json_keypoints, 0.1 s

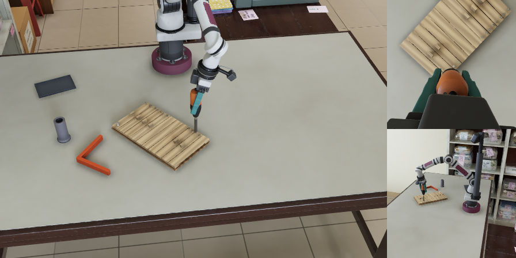R 471 39 145, -4 -27 -96, -99 17 -1, 37. Camera 1654 -99 1130, -73 8 -67, 12 99 -1
{"arm": {"points": [476.3, 72.2, 260.1, 499.3, 34.5, 144.9, 443.1, 44.3, 144.6]}}

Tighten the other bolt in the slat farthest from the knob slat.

{"arm": {"points": [475.6, 70.3, 257.0, 493.2, 34.3, 141.4, 446.6, 42.4, 141.5]}}
